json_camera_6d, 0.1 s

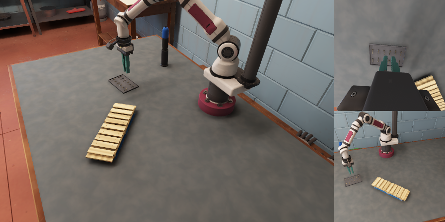R -203 -208 1147, -4 75 66, 66 51 -54, 10. Camera 685, 4 -75 -66
{"arm": {"position": [-0.203, -0.208, 1.147], "rotation": [0.746, -0.415, 0.521, 0.665, 0.511, -0.544], "gripper": 0.010}}

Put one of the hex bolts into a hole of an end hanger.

{"arm": {"position": [-0.196, -0.174, 1.153], "rotation": [0.751, -0.411, 0.517, 0.659, 0.515, -0.548], "gripper": 0.010}}
